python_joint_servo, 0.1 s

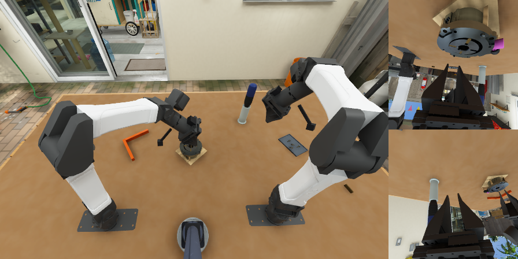R joints -12 1 91 74 64 -60, 371 -324 941, 31 39 -87, -78 63 0, 20. L joints 40 10 106 33 56 -42, 324 -15 857, -3 -71 -71, 100 -4 0, 22. Camera -82 -2 1403, 66 -2 -75, -3 -100 0
right.servo_j([-0.213, 0.014, 1.585, 1.295, 1.109, -1.048])
right.gripper.move(0.020)
left.servo_j([0.700, 0.173, 1.850, 0.569, 0.974, -0.738])
left.gripper.move(0.022)

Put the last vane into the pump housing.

right.servo_j([-0.213, 0.015, 1.577, 1.303, 1.109, -1.049])
left.servo_j([0.700, 0.173, 1.846, 0.576, 0.974, -0.738])
